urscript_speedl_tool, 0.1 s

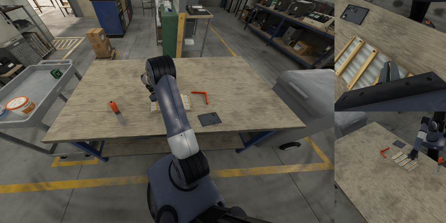R -25 628 532, 46 83 -32, -59 2 -81, 6. Base. Camera 688, 0 80 60, 100 0 0

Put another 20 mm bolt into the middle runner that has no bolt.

speedl(in_tool([-0.004, 0.001, 0.012, 0.03, -0.03, 0.02]), a=5)
rq_move(254)
set_base([0.000, 0.000, 0.00])
